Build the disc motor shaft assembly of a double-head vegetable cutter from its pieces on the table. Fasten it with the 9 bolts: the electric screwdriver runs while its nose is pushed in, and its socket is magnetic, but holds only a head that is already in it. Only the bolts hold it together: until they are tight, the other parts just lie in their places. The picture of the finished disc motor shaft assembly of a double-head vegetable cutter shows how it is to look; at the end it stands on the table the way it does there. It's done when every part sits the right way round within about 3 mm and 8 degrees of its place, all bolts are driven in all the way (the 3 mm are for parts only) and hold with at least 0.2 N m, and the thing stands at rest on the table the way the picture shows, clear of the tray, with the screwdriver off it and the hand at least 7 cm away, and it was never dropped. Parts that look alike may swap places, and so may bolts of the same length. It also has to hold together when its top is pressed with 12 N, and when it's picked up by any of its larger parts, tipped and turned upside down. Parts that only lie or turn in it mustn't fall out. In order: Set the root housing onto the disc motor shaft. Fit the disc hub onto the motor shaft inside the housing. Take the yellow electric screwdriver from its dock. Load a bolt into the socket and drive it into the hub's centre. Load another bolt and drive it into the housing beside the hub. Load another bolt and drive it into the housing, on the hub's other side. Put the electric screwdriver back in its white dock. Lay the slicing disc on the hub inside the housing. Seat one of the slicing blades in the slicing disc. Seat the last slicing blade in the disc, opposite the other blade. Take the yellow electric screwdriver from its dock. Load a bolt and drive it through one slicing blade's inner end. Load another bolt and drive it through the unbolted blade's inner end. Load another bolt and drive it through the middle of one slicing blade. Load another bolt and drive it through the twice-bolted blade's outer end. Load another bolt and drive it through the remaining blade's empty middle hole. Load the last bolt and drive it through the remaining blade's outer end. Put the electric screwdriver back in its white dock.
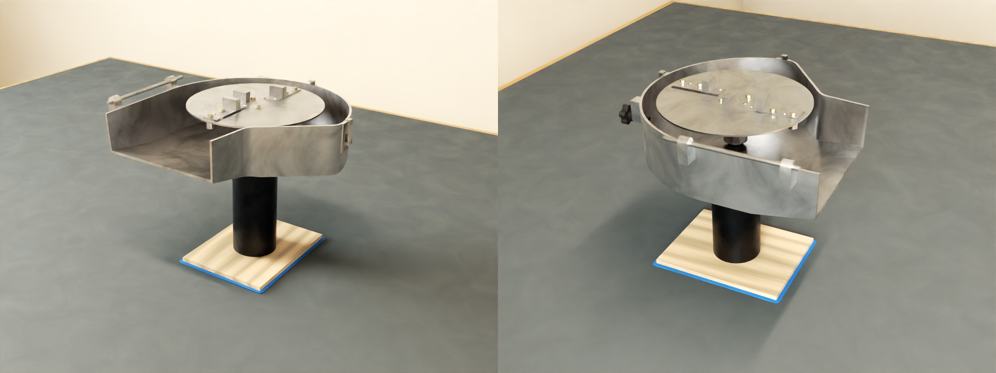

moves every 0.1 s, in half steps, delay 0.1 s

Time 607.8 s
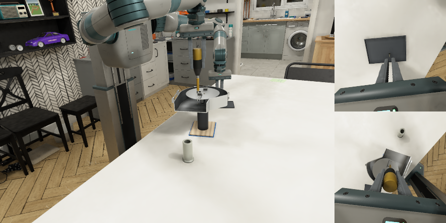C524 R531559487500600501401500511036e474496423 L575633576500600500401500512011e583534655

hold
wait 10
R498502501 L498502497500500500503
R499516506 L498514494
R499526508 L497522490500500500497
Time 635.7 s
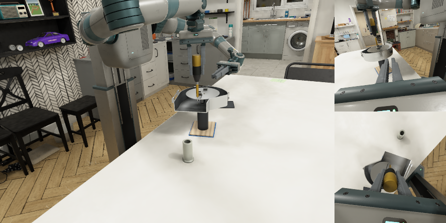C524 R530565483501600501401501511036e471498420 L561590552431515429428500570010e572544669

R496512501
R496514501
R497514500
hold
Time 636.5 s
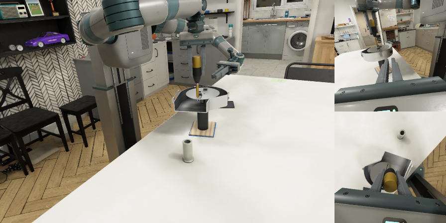C524 R530566483501600501401501511036e472500420 L561590552431515429428500570010e572544669

hold
hold
hold
R496510501
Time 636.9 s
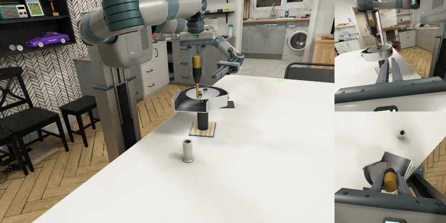C524 R530566483501600501401501511036e471500420 L561590552431515429428500570010e572545669

hold
hold
hold
hold
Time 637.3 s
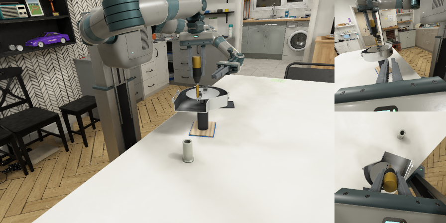C524 R530566483501600500401501511036e472500420 L561590552431515429428500570010e572544669

hold
R494510499
hold
hold
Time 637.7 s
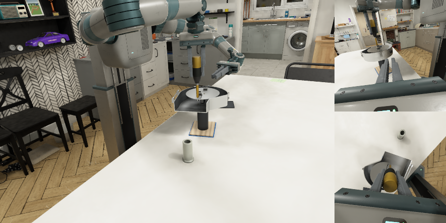C524 R530566483501600500401501511036e472500420 L561590552431515429428500570010e572544669

hold
hold
hold
hold
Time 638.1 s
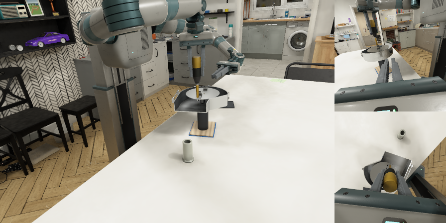C524 R530567483501600501401501511036e471500420 L561590552431515429428500570010e572544669

R497510500
hold
hold
hold
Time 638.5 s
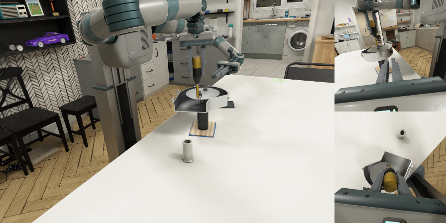C524 R530567483501600501401501511036e471500420 L561590552431515429428500570010e572544669

hold
hold
hold
hold
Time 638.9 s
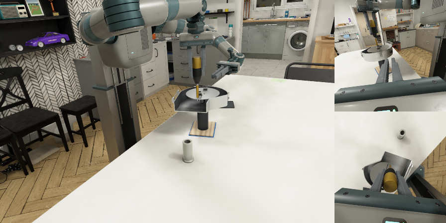C524 R530567483501600501401501511036e472500420 L561590552431515429428500570010e572544669

hold
hold
hold
hold
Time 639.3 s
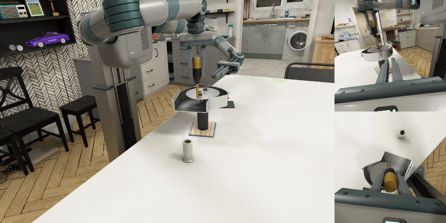C524 R530567483501600501401501511036e472500420 L561590552431515429428500570010e572544669

R494508499
hold
hold
R497508500
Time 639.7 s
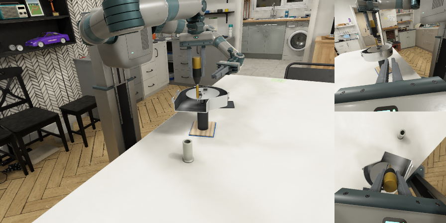C524 R530567483501600501401501511036e471500420 L561590552431515429428500570010e572544669

hold
R497508500
hold
hold
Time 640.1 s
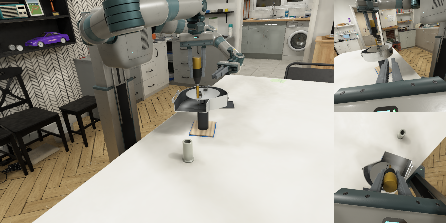C524 R530567483501600501401501511036e472500420 L561590552431515429428500570010e572544669

hold
hold
hold
hold
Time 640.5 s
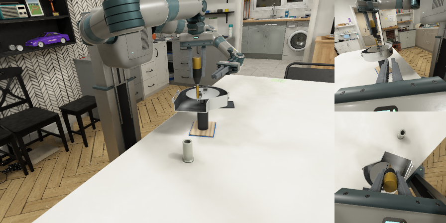C524 R530567483501600501400501510036e472500420 L561590552431515429428500570010e572544669

hold
hold
hold
hold
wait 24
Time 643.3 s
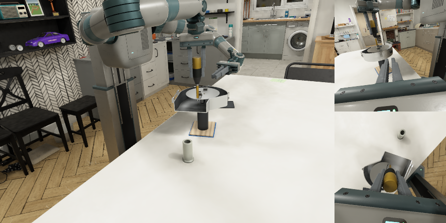C524 R530567483501600501401501511036e472500420 L561590552431515429428500570010e572544669

hold
hold
hold
hold
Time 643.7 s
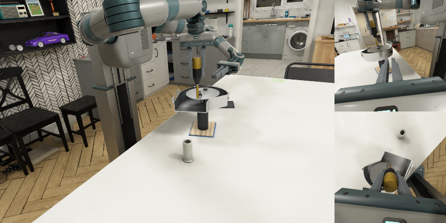C524 R530567483501600501401501511036e472500420 L561590552431515429428500570010e572544669

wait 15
L502498503500500500520
R494492499 L521494524
R493474498 L544488547502500499526
R492452493500504500500 L561484567
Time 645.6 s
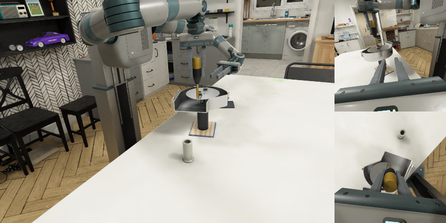C524 R530567483501600501401501511036e472500420 L562589552431515429428500570030e572544669

R489440483500512500500 L565482571
R484448462500530500500 L546486553
R475472441500546500500e447484477 L525492529
R468502421500560500500
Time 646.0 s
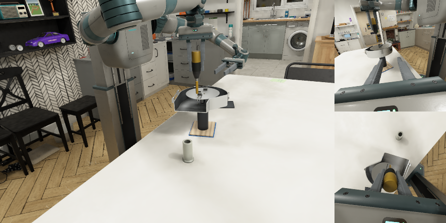C524 R529559481501600501401501517036e469496420 L572587563431516429428500569050e571541673

R464518414500564500500
R464528417500566500500
R465536418498566501500
R466542423498568501500
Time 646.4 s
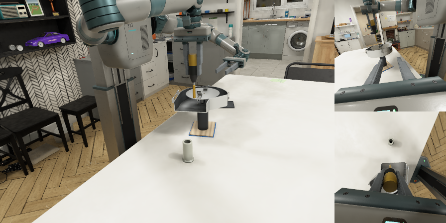C524 R524561468501600501413500549036e457497414 L574587564431516429428500570050e571541673

R468548421498568501500e439526476
R469554423500568500500
R470558425500566500500
R471560429499566498500
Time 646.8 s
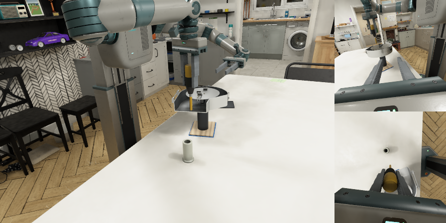C524 R519569455500600501438500578036e447501410 L574587564431516429428500570050e571541673

R473562432497566500500
R474566437497566500500
R476570443500564500500e466532491
R481574459500550500500
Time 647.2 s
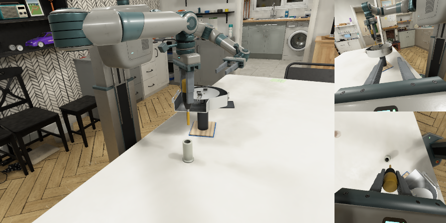C524 R515580444500600500471500596036e438507407 L573587564431516429428500570050e571541673

R488578474500532500500
R492584489
R496582495
R497580500
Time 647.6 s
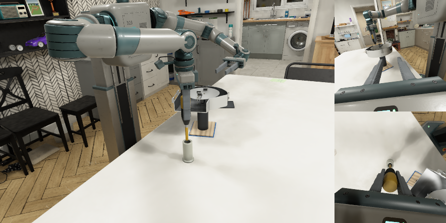C524 R513593438500600500494500600036e435513407 L573587564431516429428500570050e571540672

R498578501
R497568500
R497554500
R497534500e508514501
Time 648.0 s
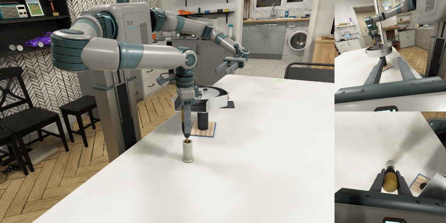C524 R513606438499600500494500600036e436520407 L574587564431516429428500570050e571540672

R497522502
R498512501
R498506501
hold
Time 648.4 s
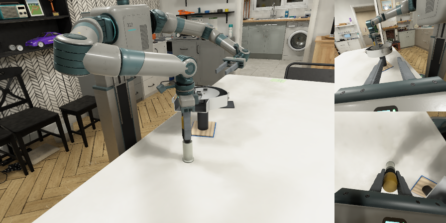C524 R513612438500600500494500600036e437522407 L574587564431516429428500570050e571541673

hold
hold
hold
hold
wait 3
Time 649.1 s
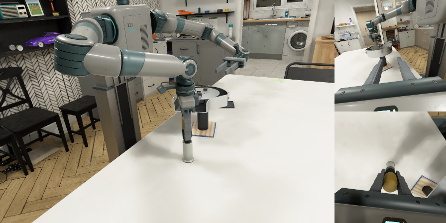C524 R513612438500600500494500600036e437523407 L574587564431516429428500570050e571541673

R497498500499500498520
hold
hold
R497498500500500500500
hold
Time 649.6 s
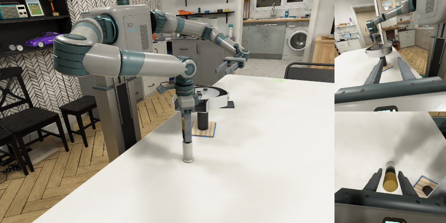C524 R513612438501600500494500600056e436523407 L573587564431516429428500570050e571541673

R497490500
R498476501
R498452501
R498428501
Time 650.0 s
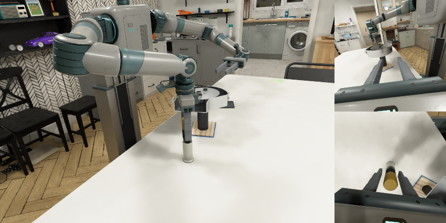C524 R513610438500600500494500600056e436522407 L574587564431516429428500570050e571541673

R497408500
R499398498
R496396495e494448499
R495396494
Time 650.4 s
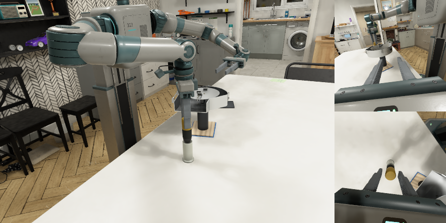C524 R513596438501600500494500600056e435516407 L573587564431516429428500570050e571541673

R489404478
R478418459
R471432436
R467442424
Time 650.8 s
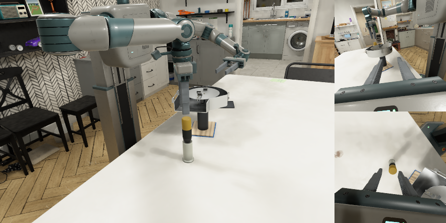C524 R511581433501600500494500600056e431509406 L574587564431516429428500570050e571541672

R470460437
R481476462
hold
R498496497 L498498501
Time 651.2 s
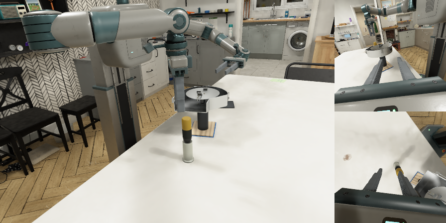C524 R507575424501600500494500600056e424507406 L573587564431516429428500570050e571541672

hold
hold
hold
hold
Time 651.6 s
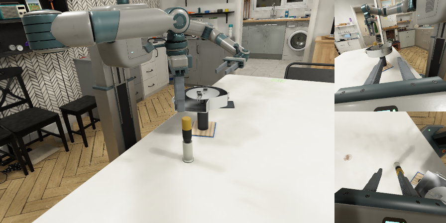C524 R507575424500600500494500600056e424506406 L573587564431516429428500570050e571541672

hold
hold
hold
hold
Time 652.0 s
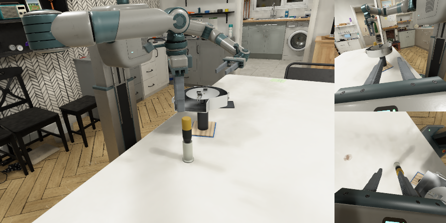C524 R507575424500600500494500600056e424506406 L573587564431516429428500570050e571541672

hold
hold
hold
hold
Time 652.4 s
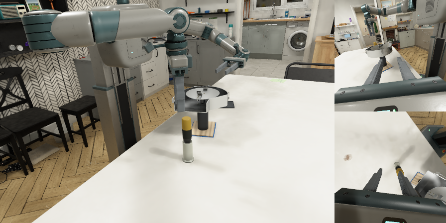C524 R507575424500600500494500600056e424506406 L573587564431516429428500570050e571541672

done
